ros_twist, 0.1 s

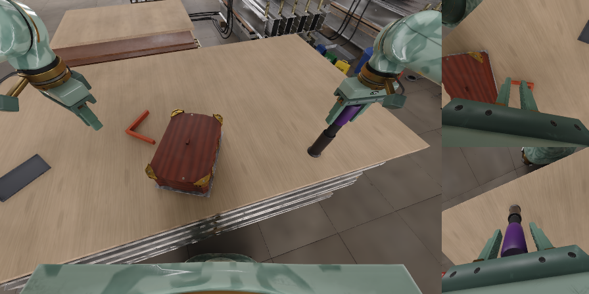R 505 -345 180, -1 0 -100, -15 99 0, 58. L 450 319 222, 0 0 -100, 50 87 0, 20. Base. Head 0 56. Camera 161 0 542, 56 0 -83, 0 -100 0

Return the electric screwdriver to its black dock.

right_twist: {linear: {x: -0.007, y: 0.001, z: 0.079}, angular: {x: 0.00, y: 0.00, z: 0.00}}
right_gripper: {position: 0.058}
left_twist: {linear: {x: 0.000, y: 0.000, z: 0.000}, angular: {x: 0.00, y: 0.00, z: 0.00}}
left_gripper: {position: 0.020}
cmd_vel: {linear: {x: 0.000, y: 0.000}, angular: {z: 0.00}}
head: {pan: 0.00, tilt: 0.00}
